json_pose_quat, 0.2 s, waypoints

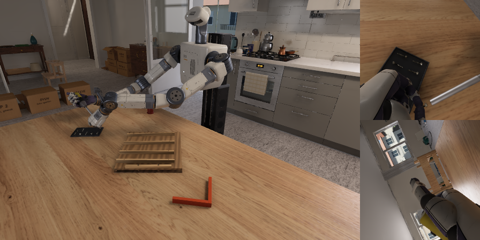R 802 -218 187, 56 35 75, 83 -28 -49, 0, tips 69 94 79, 22 53 91, 5 46 86, -11 42 81, -29 47 76. L 719 -74 36, -25 -71 -66, -91 -6 41, 0, tips 18 -41 106, 19 -53 108, 7 -45 63, -10 -43 56, -22 -42 51. Base. Camera 943 1073 564, -51 -74 -43, -83 56 1
{"right": {"position": [0.802, -0.218, 0.187], "rotation": [0.599, -0.348, 0.049, -0.720], "gripper": 0.000, "thumb": [0.069, 0.094, 0.079], "index": [0.022, 0.053, 0.091], "middle": [0.005, 0.046, 0.086], "ring": [-0.011, 0.042, 0.081], "little": [-0.029, 0.047, 0.076]}, "left": {"position": [0.719, -0.074, 0.036], "rotation": [0.392, 0.716, -0.562, 0.136], "gripper": 0.000, "thumb": [0.018, -0.041, 0.106], "index": [0.019, -0.053, 0.108], "middle": [0.007, -0.045, 0.063], "ring": [-0.010, -0.043, 0.056], "little": [-0.022, -0.042, 0.051]}, "base": [0.000, 0.000, 0.000]}

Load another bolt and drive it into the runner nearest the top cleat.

{"right": {"position": [0.802, -0.217, 0.188], "rotation": [0.599, -0.349, 0.051, -0.719], "thumb": [0.065, 0.095, 0.081], "index": [0.022, 0.051, 0.086], "middle": [0.005, 0.045, 0.079], "ring": [-0.011, 0.041, 0.075], "little": [-0.029, 0.047, 0.075]}, "left": {"position": [0.718, -0.076, 0.038], "thumb": [0.020, -0.052, 0.100], "index": [0.022, -0.041, 0.099], "little": [-0.022, -0.042, 0.052]}}
